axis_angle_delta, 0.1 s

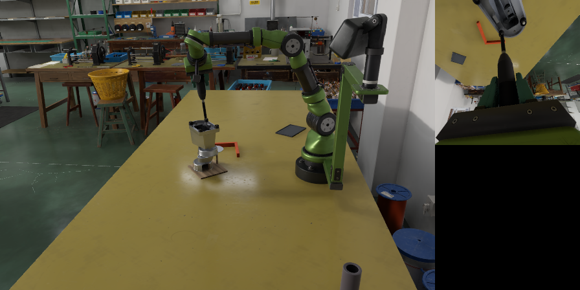R 452 -30 354, 10 -63 -77, 96 27 -10, 37. Camera 173 1244 648, 16 -91 -39, -99 -16 -4

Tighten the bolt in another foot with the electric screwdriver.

position: 0.0 -0.1 -0.6; rotation: 0.13 0.99 0.04 0.2; gripper: 0.0
